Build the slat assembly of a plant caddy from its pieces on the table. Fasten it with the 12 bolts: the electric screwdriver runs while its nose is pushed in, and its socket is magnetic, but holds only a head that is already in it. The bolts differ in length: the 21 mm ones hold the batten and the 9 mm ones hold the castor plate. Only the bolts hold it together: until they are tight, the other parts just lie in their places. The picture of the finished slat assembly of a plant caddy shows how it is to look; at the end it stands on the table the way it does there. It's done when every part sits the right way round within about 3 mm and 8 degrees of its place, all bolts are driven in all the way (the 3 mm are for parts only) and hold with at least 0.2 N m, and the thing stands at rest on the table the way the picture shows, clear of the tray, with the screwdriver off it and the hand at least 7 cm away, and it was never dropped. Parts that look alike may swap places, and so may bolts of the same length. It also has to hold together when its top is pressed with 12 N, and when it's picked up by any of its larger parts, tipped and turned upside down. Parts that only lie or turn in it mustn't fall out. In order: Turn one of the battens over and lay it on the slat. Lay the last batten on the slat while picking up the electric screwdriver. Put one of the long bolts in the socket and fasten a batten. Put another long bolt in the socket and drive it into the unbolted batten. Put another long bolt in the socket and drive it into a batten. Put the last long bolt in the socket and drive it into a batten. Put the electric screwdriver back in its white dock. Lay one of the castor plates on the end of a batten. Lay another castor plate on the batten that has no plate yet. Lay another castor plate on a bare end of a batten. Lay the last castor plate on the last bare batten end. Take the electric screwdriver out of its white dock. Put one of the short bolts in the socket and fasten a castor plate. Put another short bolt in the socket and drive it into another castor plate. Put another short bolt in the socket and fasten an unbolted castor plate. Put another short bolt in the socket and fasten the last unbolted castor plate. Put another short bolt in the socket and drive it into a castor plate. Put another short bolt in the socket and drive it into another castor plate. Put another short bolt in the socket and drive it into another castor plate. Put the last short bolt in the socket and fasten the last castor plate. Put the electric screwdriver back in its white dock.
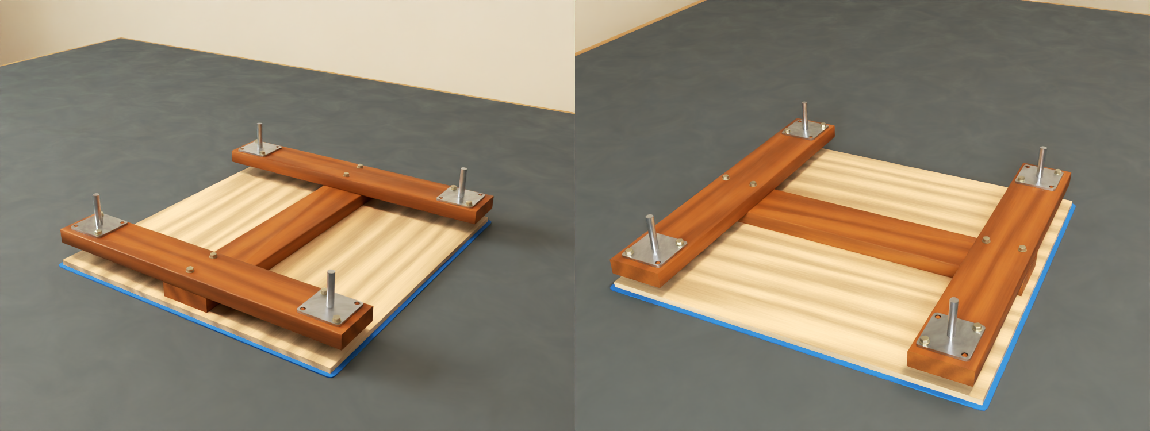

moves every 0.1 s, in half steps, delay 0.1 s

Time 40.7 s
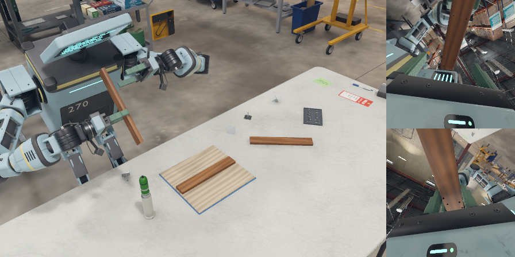C537 R429680515579500562457571556046e313707479 L425657539422500438544429445110e495694636

hold
L502506492500500500492
L505520478
L508538461500500500477
L513552443
L512558435501500498482
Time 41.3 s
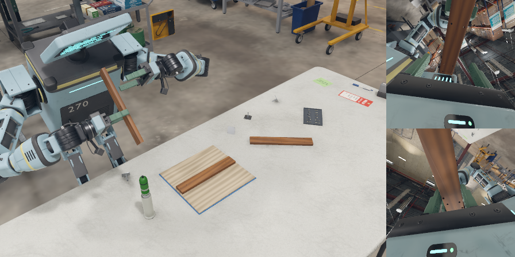C537 R429680515579500562457571556046e313707479 L426660536422500438544429445095e495697632

L504556434
L490540445502500499490
L477522459
L474504475
L486500490
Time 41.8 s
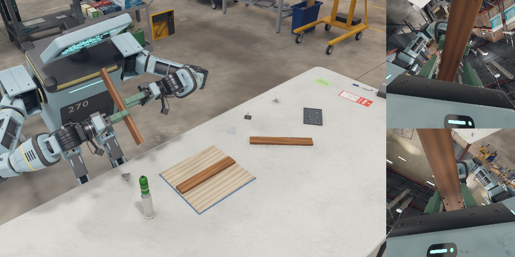C537 R429680515579500562457571556046e313707479 L425674519421502439542429444062e492704620

hold
hold
hold
L500500500498500499460
L500500500498500499460
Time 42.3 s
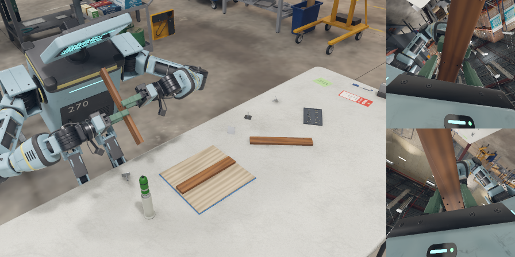C537 R429680515579500562457571556046e313707479 L423674518421502438543429444062e492703618

L500500500500500500460
L500500500500500500460
L498500499500500500490
L498500499500500500490
L500500500500500500490
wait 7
R500500500500502500524
hold
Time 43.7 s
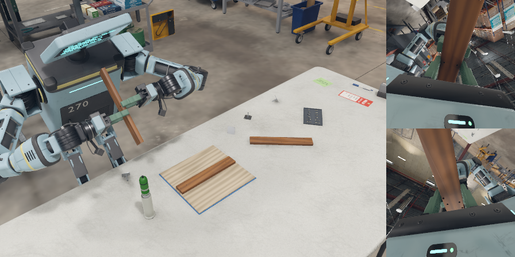C537 R429680515579500562457571556046e313707479 L423674517421502438543429444046e492703618

R500500500500500500500
hold
hold
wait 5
R495500496 L505500506
R479500485e477496499 L518500516
